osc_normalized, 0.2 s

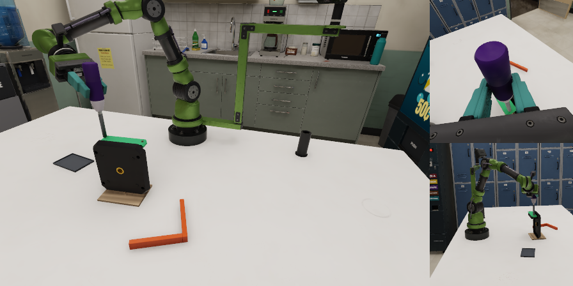R 382 -102 302, 31 83 -47, 94 -35 0, 35. Camera 877 353 468, -86 -22 -47, -26 96 3

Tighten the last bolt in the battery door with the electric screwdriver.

[0.002, -0.005, -0.007, 0.000, 0.000, 0.000, 0.46]
